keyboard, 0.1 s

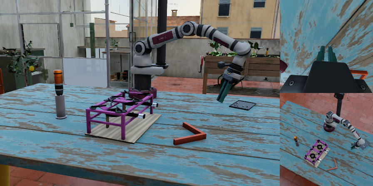R 381 295 1076, -34 94 3, 20 10 -98, 10. Camera 364, 0 24 97, 100 -1 0

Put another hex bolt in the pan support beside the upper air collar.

> d19 f1 w15 i1 q1 l2
